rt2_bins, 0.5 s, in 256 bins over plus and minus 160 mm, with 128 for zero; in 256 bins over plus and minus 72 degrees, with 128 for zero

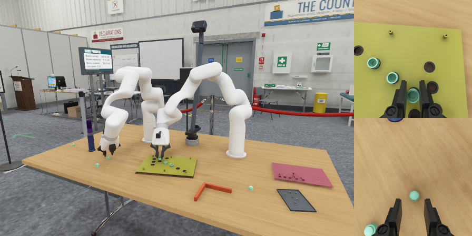R 488 -342 61, -29 -50 -82, -87 50 0, 34. L 382 -47 60, 54 20 -82, 35 -94 0, 19. Camera 1371 569 547, -87 -44 -23, -45 89 -1

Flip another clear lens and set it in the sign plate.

0 128 128 128 128 128 128 157 127 126 121 128 128 128 228
